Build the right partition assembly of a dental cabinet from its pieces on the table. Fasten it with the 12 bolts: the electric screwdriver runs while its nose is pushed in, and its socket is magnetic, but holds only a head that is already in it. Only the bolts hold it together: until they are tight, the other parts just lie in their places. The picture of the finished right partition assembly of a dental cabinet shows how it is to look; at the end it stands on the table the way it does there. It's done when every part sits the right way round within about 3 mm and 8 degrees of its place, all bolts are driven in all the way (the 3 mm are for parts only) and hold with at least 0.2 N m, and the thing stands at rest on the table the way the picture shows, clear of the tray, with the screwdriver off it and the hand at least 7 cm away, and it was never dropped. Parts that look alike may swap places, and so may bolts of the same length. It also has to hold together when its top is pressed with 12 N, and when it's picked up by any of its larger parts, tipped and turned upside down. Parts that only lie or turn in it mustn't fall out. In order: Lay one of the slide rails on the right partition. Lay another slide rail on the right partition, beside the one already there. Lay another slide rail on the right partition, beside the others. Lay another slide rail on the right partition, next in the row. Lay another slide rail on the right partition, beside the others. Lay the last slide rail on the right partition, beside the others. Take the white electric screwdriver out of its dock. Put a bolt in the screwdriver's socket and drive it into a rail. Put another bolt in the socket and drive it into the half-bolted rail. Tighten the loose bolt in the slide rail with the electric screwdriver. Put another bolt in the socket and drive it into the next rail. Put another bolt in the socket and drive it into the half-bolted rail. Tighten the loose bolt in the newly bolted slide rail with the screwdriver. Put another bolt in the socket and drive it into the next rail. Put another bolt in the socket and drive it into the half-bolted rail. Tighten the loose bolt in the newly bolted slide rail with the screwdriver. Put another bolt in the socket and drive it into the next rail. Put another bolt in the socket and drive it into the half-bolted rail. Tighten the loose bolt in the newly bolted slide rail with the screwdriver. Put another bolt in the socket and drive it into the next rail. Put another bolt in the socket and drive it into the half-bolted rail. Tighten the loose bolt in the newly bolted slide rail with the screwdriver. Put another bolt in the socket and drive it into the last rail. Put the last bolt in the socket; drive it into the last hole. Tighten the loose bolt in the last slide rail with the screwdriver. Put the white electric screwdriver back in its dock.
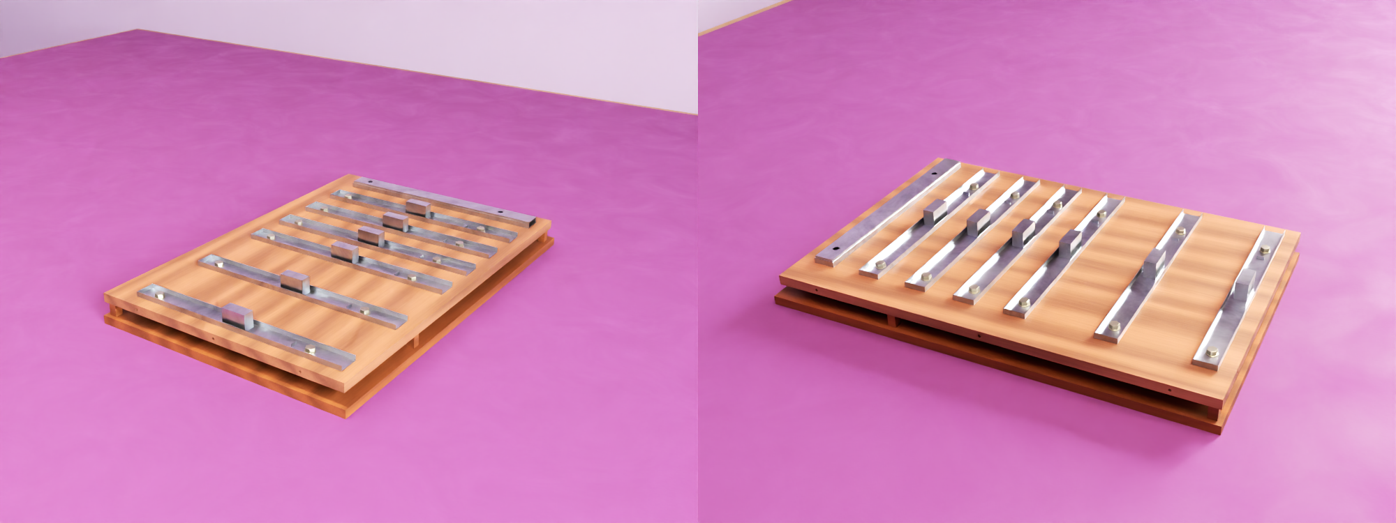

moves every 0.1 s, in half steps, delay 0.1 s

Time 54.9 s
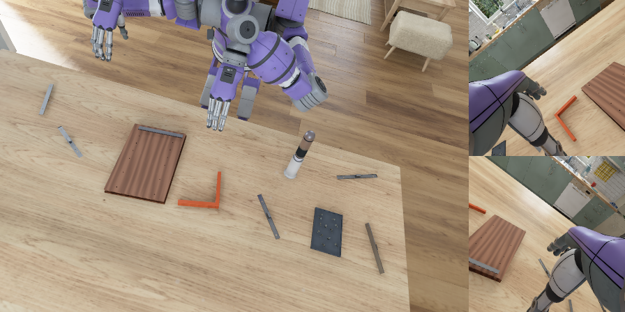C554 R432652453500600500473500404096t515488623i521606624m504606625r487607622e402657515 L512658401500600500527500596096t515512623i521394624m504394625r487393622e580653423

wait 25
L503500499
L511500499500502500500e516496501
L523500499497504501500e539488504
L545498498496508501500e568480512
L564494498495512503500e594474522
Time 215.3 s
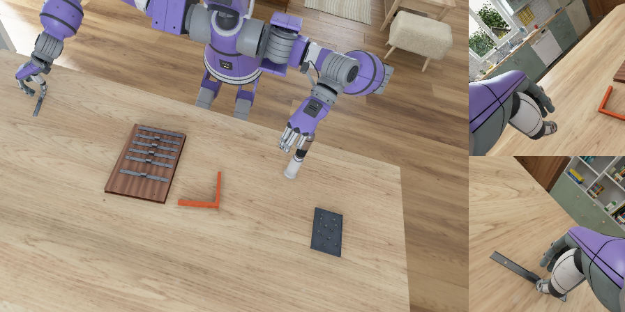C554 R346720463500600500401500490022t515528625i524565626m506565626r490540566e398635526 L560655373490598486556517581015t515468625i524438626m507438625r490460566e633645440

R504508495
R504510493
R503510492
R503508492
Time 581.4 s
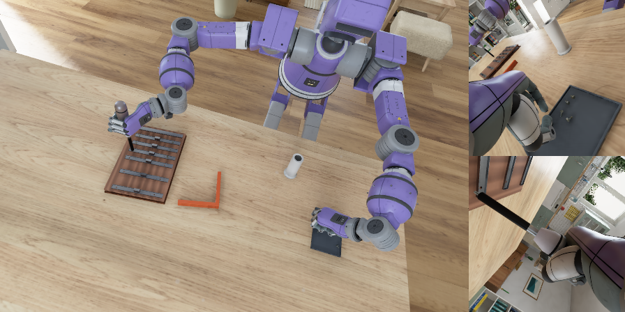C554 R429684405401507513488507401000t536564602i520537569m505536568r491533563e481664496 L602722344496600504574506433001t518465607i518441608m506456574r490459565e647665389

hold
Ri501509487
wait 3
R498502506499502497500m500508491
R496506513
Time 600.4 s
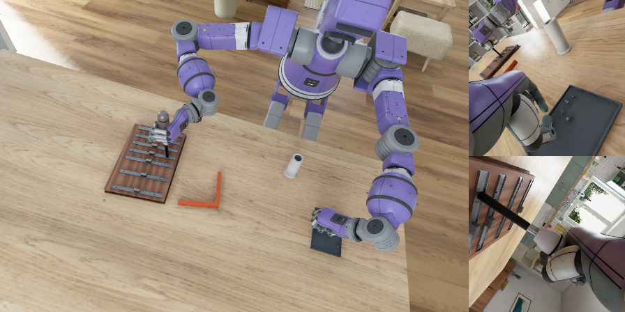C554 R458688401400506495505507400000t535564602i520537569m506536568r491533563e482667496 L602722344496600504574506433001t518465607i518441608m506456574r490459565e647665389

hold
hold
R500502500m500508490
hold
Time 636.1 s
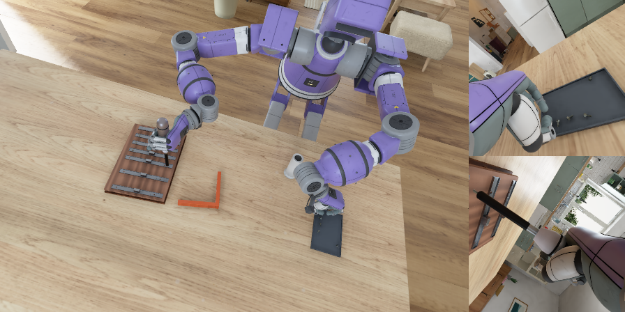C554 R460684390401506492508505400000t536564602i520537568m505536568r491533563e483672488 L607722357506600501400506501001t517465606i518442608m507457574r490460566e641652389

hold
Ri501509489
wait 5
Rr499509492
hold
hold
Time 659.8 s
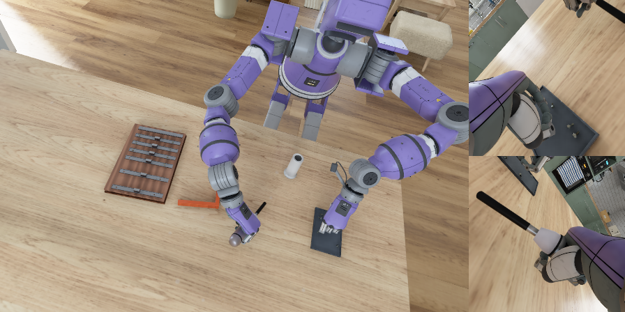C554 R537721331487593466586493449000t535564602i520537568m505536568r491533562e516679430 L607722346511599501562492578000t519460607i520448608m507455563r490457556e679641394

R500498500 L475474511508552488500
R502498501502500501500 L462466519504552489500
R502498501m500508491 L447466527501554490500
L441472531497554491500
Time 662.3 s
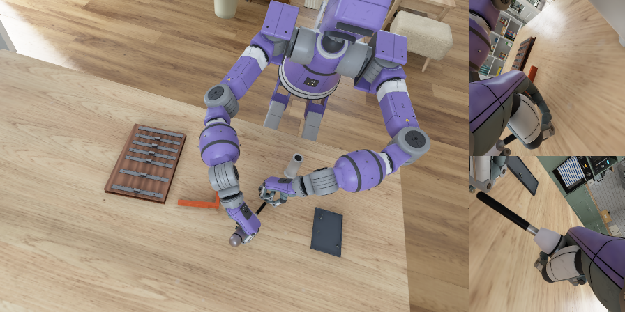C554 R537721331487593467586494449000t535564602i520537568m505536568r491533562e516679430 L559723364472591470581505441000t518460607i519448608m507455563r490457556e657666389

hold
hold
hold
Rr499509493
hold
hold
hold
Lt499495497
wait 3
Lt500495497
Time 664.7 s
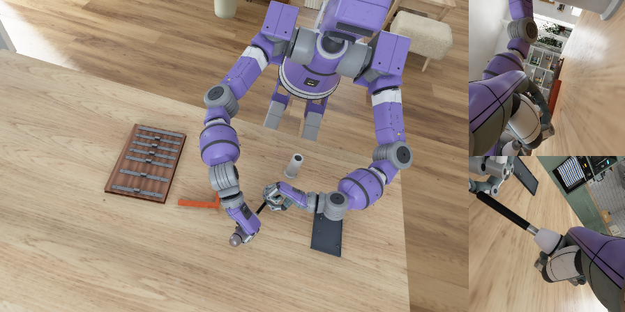C554 R537721331487593467586494449000t535564602i520537568m506536568r491533562e516679430 L557722363427565480559546433000t518460607i520448608m507455562r490457556e662691398

Rm499507491 L496500499513508487500
L496500499517512480500e463466477
L499498497520514477500
L501496496520514477500
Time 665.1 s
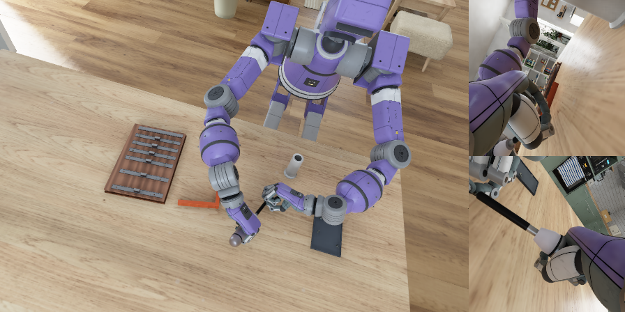C554 R537721331487593467586494449000t535564602i520537568m505536568r491533562e516679430 L557722363435575494559546434000t518460607i520448608m507455562r490457556e655685394

L501496498520512479500
Rr500509493 L501496498517510480500
L498496499511506478500
L498496499501500473500
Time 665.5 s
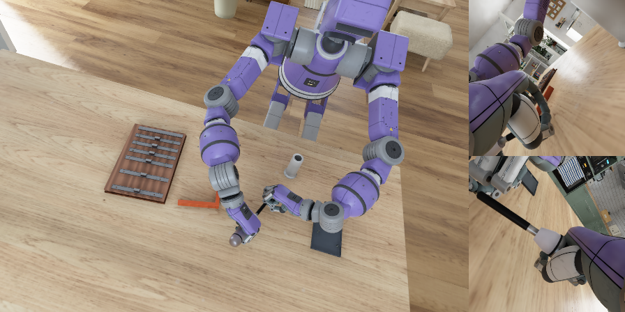C554 R537721331487593467586494449000t535564602i520537568m505536568r491533562e516679430 L557722363447584508561545435000t518460607i520448608m507455562r490457555e645680392

Rm500508491 L496496501482486458500
R501498503 L493498502464472442500e526418477
L492498504454464436500
Rm501508492 L492498504452462436500t501489493
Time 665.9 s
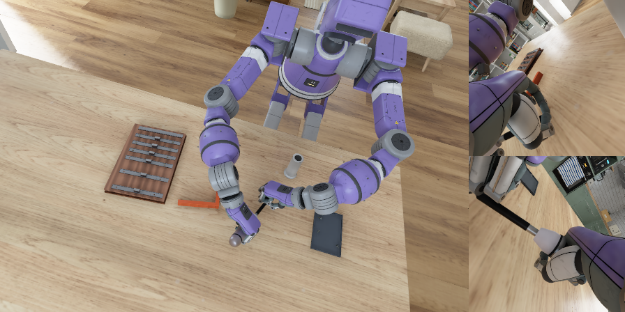C554 R537721331487593467586494449000t535564602i520537568m505536568r491533562e516679430 L558722363484597482582503442000t518460607i520448608m507455562r490457555e647664389

L492500506452464434500e417382508
L493504502454464436500
L496500499468476458500
L500498500489490484500t502489493
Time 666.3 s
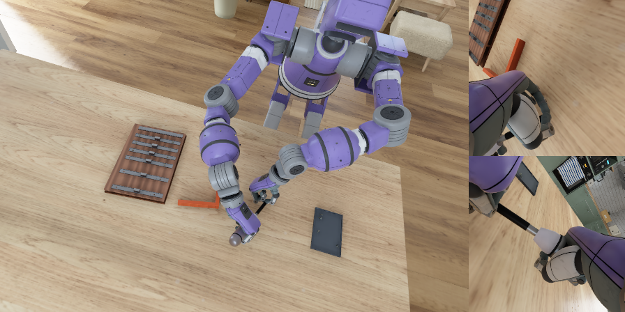C554 R537721332487593467586494449000t535564602i520537568m506536568r491533562e516679430 L558722362530584455583453469000t518460607i520448608m507455562r490457555e629645392

Rm500507491r499509492
hold
hold
Lt501490494i501509495
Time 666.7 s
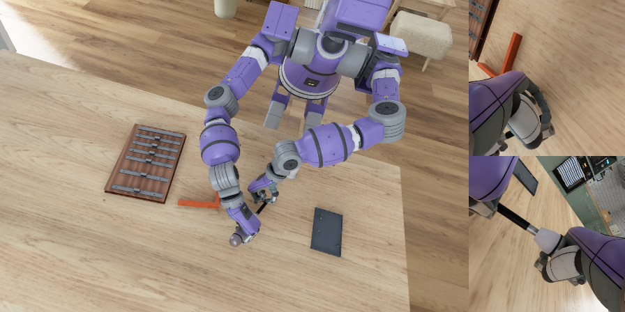C554 R537721331487594467586494449000t535564602i520537568m506536568r491533562e516679430 L558722362532583455582452470000t518460607i520448608m507455562r490457555e628645392

L502500501503502505500t501492495i501507496
L503500503506504508500t501493496i501506497
L503502505t500494497i500505497
Rm499507491 L504506508503502503500t501495497
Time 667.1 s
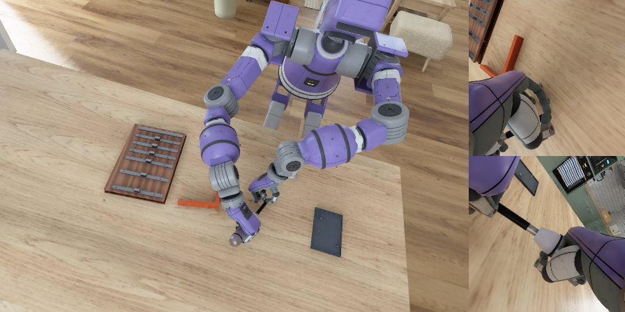C554 R537721332487593467586494449000t535564602i520537568m506536568r491533562e516679430 L558722362528585456583456467000t517460607i521448608m507455562r490457555e631646391

Rr498509493 L507508511504502506500i499504497
L510506514508508513500t502496497m500500501r500500501
Ri501509489 L513506513517520533500t500497498
L515508513525530552500i500503499m500500502e607566483
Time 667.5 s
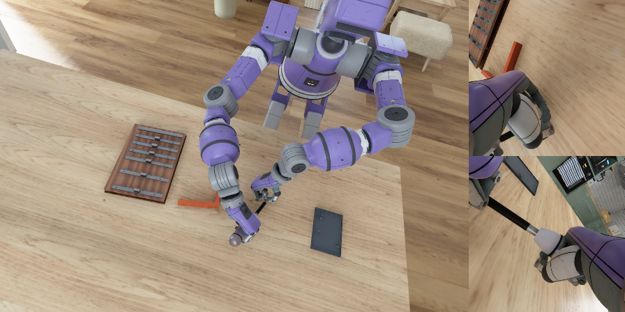C554 R537721332487593467586494449000t535564602i520537568m505536568r490533562e516679430 L560723365514591461585469458000t518459606i520449607m507455563r490457556e640649389

L514508509529534566500r500500501
L511504504524532567500t500497499i500502499r500501501
Rm500507491r500509492 L509502499513518544500m500500501r500501501
L503500499503506516500r500501501
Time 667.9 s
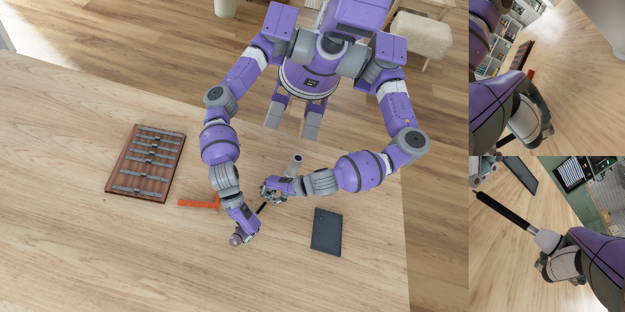C554 R537721331487593467586494449000t535564602i520537568m505536568r490533562e516679430 L560724367468592477578512439000t518459606i519449607m507455564r490458557e659669389

Lm500500501r500500501
L500502500
Rm501507491 L502502501
Lm500500501
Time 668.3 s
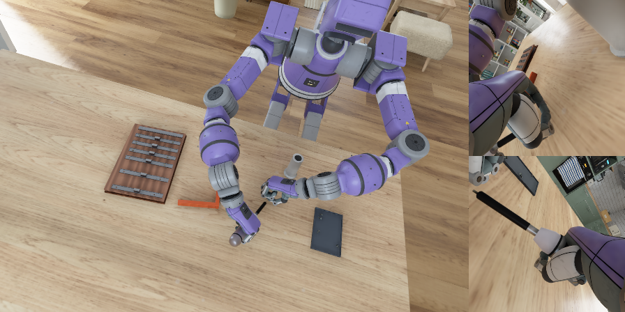C554 R537721331487593467586494449000t535564602i520537568m506536568r491533562e516679430 L560725367467592478578513439000t518459606i519449607m507455565r490458558e659670390

hold
hold
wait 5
Rm500508491
hold
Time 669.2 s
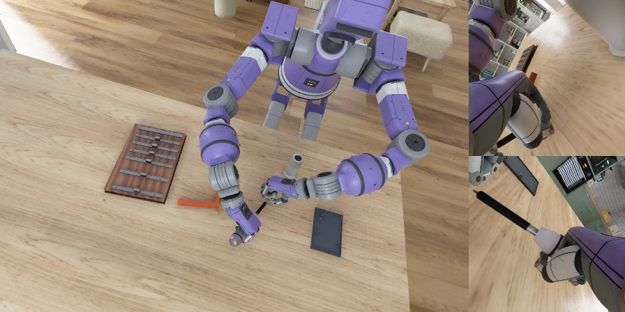C554 R537721331487593467586494449000t535564602i520537568m505536568r491533562e516679430 L560725367468592478578513439000t518459606i519449607m507455566r490458558e659670390

hold
hold
Rm499507492
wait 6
Ri501508488m500507491
hold
hold
hold
hold
Rm501507491
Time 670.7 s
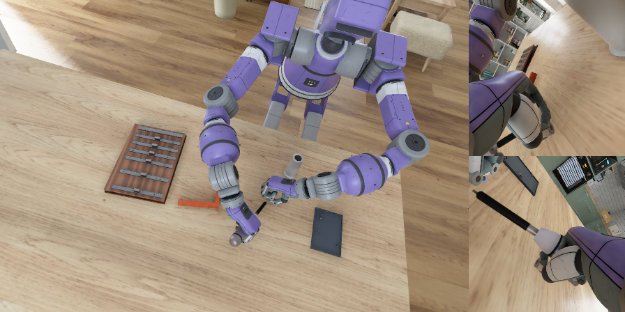C554 R537721331487593467586494449000t535564602i520537568m505536568r491533562e516679430 L560725367468592478578513439000t518459606i519449607m507455566r490458558e659670390

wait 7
R500496500m500508491 L500498500501498496500
R499496497r499509493 L501494498504496487500
R493492496 L505486497507490479500r500500501
R482486496497502501500 L514472496507476479500t500500499i500499499m499501503r500501503e496442492
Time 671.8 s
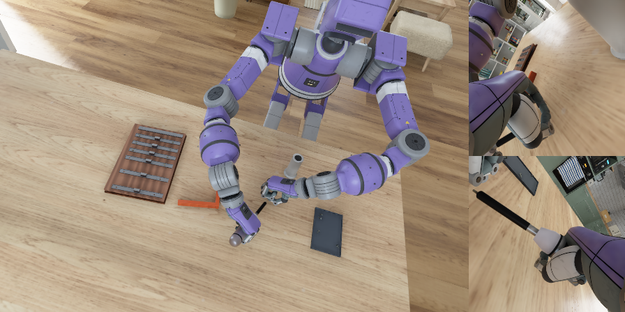C554 R537721331487593467586494449000t535564602i520537568m506536568r491533562e517679430 L561724367474594479580509441000t518459606i519449607m507455566r490458558e657666389

R468474502494506504500 L523464495504462480500t499504500i499494500m499501504r500502506
R449464515491512508500m499507491 L532460492501452479500t500506500i499492500r500502507
R436460523491514510500i502508488 L537464489499444479500i499494501m500500502
R424456534488518511500 L540474488498440480500m500500502e506408508
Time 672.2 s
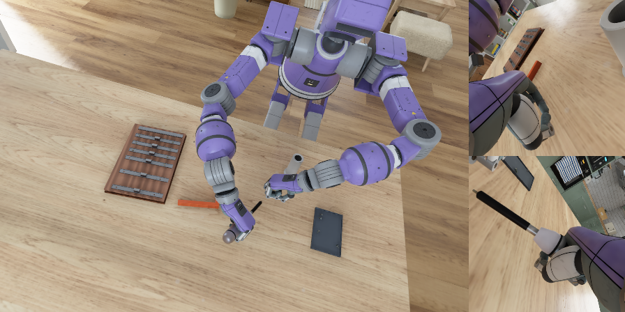C554 R528715332481591463583495444000t535564602i520537568m505536568r491533562e509677435 L567717365495597476594496467000t517463606i519443607m506456570r490460565e659649388

R420452539485520512500e436490561 L542486488496442486500m500500502
R420454543485520514500 L542494488496444494500m500500502e509440511
R419468547487520515500 L544502487497444501500m500500502
R418462545486520516500r499509492 L543494485497446509500m500500502
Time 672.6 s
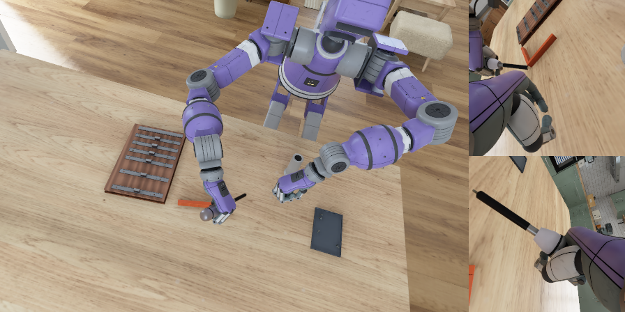C554 R511706341466584458575496433000t535564602i520537568m505536568r491533562e496675449 L577714362513596476599488509001t518465606i518441608m506457572r490460566e662636391

R418474551488522517500 L546502488499446515500m500500502
R419474549488522517500m500508492 L547500486500448519500m500500502
R420474551487522519500i501509489 L547500486502448520500
R417470555487524521500 L549502487504446518500e548524507
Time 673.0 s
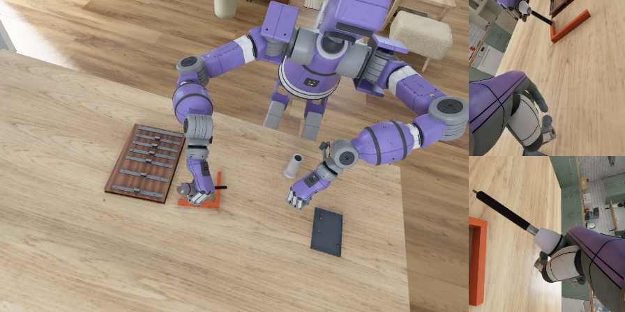C554 R492700351449574456563498423000t535564602i520537568m505536568r491533562e488674463 L587714359511597480589499546001t518465606i518441608m506457574r490460566e673639392

R417470555489524522500 L546502488504444518500
R419472553491524522500 L544500487504446514500
R424480557492526523500 L544504487506446513500e522516505
R424474559490526524500m501507491 L545504485507444511500
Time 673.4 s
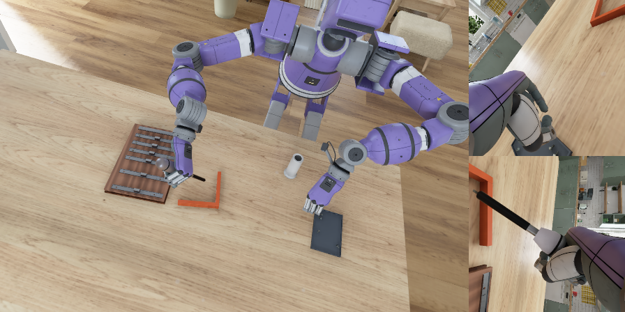C554 R474693363431561461549500413000t535564602i520538568m505537568r491533562e484671476 L596715357506599487563506578001t518465606i518441608m506457574r490460566e680643394

R425474562492526525500 L547510486506446508500
R424472559494528525500e491478546 L545516485504448508500
R426478560495530528500 L542528487504450508500
R424480559497530528500 L535528488504456508500
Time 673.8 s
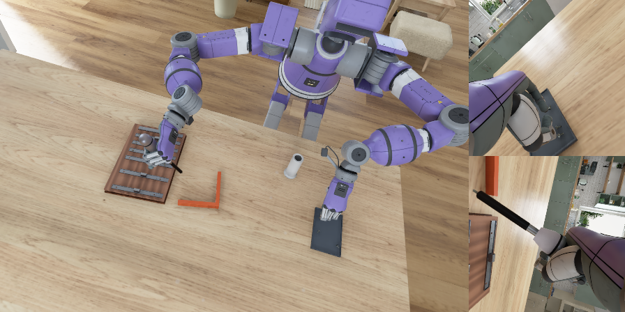C554 R456687376414543474530502405000t535564602i520538568m506536568r491533562e482668486 L606717354502600493527506596001t518465606i518441608m506457574r490460566e683647395

R422482558498530531500 L528526492503466505500e499514497
R419488560498532531500 L516516495501480503500
R423496555500532532500m500507492e499500510 L507506498500490500500
R434502548501530530500 L504502499500496500500
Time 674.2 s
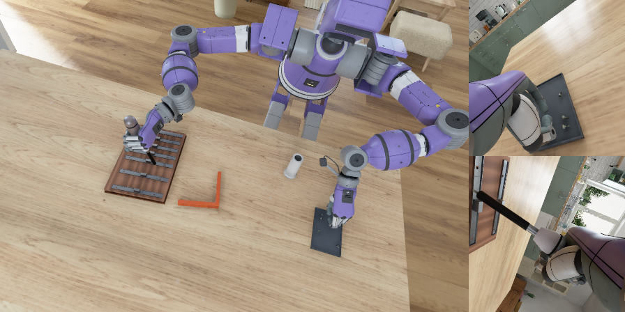C554 R437683391402519497504504400000t535564602i520538568m506536568r491533562e481667491 L611722352500600495504505600001t518465606i518441608m506457574r490460566e682649394

R451506532503524524500
R470510520502514513500m499507492
R484506510502508507500
R494502504
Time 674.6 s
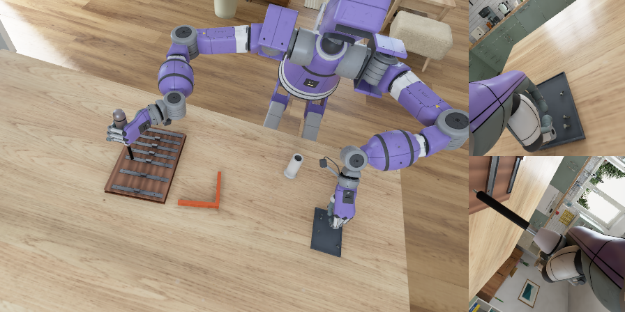C554 R429684397401506508492505400000t535564602i520538568m505536568r491533562e482669490 L611722353500600495504505600001t518465606i518441608m506457574r490460566e683650394

Ri501508488
hold
R503498499
hold
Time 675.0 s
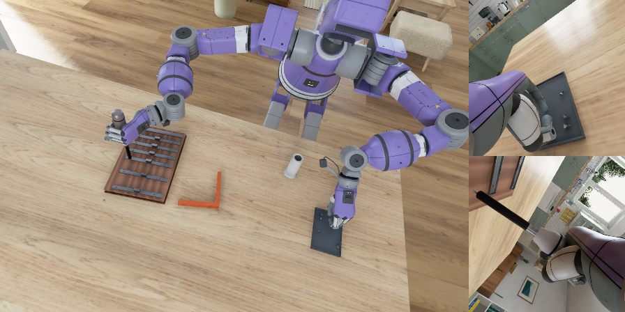C554 R429684397401505509491505401000t535564602i520537568m505536568r491533562e482669490 L611722353500600495504505600001t518465606i518441608m506457574r490460566e683650394

hold
hold
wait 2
R499500502499500497500m500507492
hold
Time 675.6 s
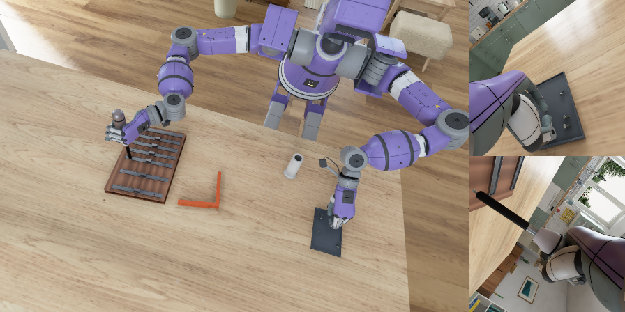C554 R429685397401506509491505401000t535564602i520537568m505536568r491533562e482669490 L611722353500600495504505600001t518465606i518441608m506457574r490460566e683650394

Rr499509493
R500498500
hold
Ri500509489
hold
Rm501507492
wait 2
Ri501508489
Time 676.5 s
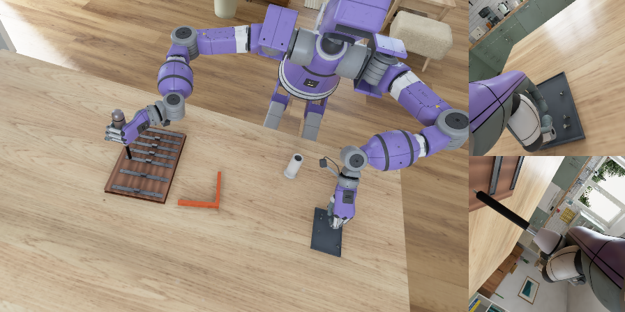C554 R429685397401506509491505401000t535564602i519538568m506536568r491533562e482669490 L611722353500600495504505600001t518465606i518441608m506457574r490460566e683650394

hold
hold
Ri502508489
Rm500507492
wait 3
Rm499507492
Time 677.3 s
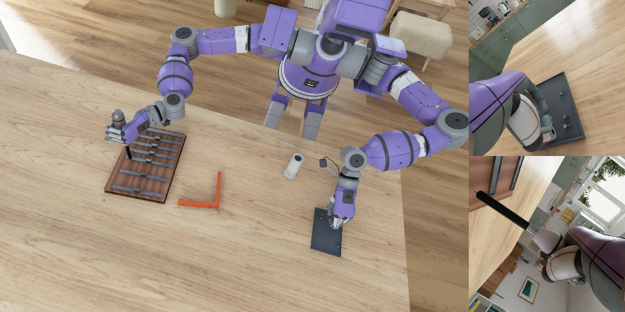C554 R429685397401506509491505401000t535564602i520537568m506536568r491533562e482669490 L611722353500600495504505600001t518465606i518441608m506457574r490460566e683650394

Rr500509492
R496500507
R491504514
R491506516i501509489
R494506513
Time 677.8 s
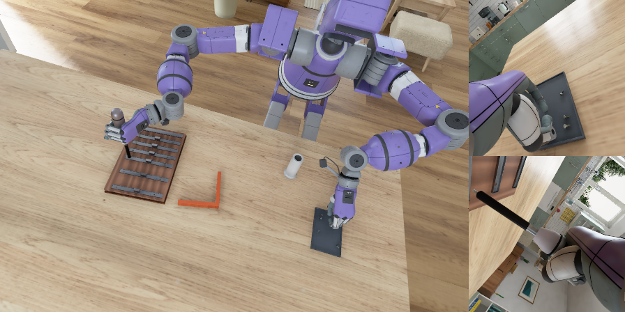C554 R427685399401506509491505401000t535564602i520537568m505536568r491533562e481668492 L611722353500600495504505600001t518465606i518441608m506457574r490460566e683650394

R496504507
hold
Rr499509493
hold
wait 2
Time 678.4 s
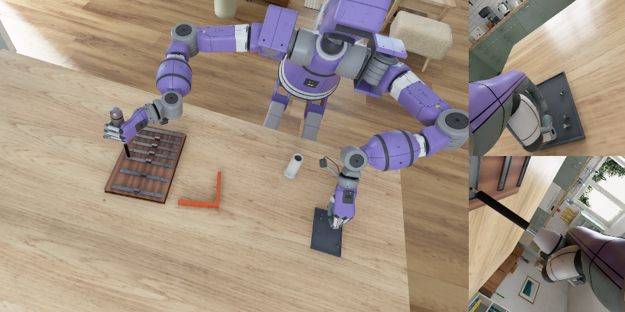C554 R427686400401506509491505401000t535564602i520538568m505536568r491533562e481668493 L611722353500600495504505600001t518465606i518441608m506457574r490460566e683650394

Rm500507491
hold
R502500501
R502502501
R500504500
R500504500
R500504500m501507492
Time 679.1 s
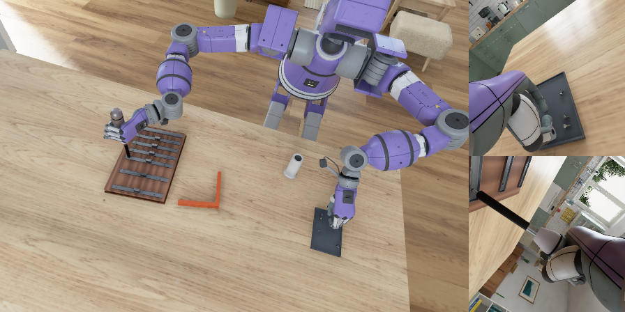C554 R427687400401506509491505401000t535564602i520538568m505536568r491533562e481668493 L611722353500600495504505600001t518465606i518441608m506457574r490460566e683650394

hold
R501500498r499509492
R503500499
R500500500
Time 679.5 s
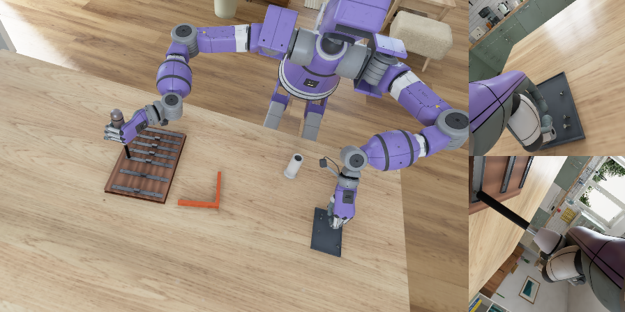C554 R427688400401506509491505401000t535564602i520538568m506536568r491533562e482668493 L611722353500600495504505600001t518465606i518441608m506457574r490460566e683650394

R499502502
Rm500507492
R500502500
R501502498i500509489
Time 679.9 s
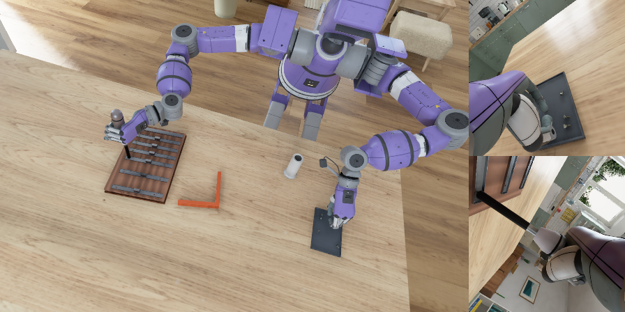C554 R427688400401506509491505401000t535564602i520538568m506536568r491533562e482668493 L611722353500600495504505600001t518465606i518441608m506457574r490460566e683650394

Rm499507492
R500498500
hold
R500498500i501508489
hold
Rr499509493
hold
Ri502508489
R500500500
R499502502
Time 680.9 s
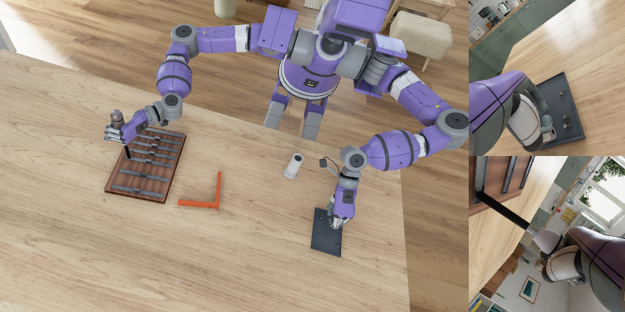C554 R427688400401506509491505401000t535564602i520538568m505536568r491533562e482668493 L611722353500600495504505600001t518465606i518441608m506457574r490460566e683650394

R497504501
R497506501m501507492
R499508502
R499510502
R500510500
